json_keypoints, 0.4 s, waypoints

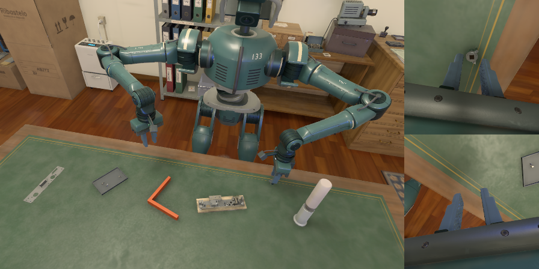R 372 -300 131, 1 1 -100, 77 -64 0, 29. L 371 214 44, 0 0 -100, -100 -3 0, 27. Base. Camera 999 -20 796, -73 -9 -68, -17 98 6
{"right": {"points": [371.1, -301.1, 250.9, 353.1, -284.6, 130.9, 390.5, -316.0, 130.9]}, "left": {"points": [370.8, 213.8, 163.7, 347.4, 213.2, 43.7, 394.4, 214.7, 43.7]}, "base": [0.0, 0.0, 0.000]}

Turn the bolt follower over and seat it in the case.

{"left": {"points": [370.9, 213.8, 153.2, 347.5, 213.2, 33.2, 394.5, 214.7, 33.3]}}
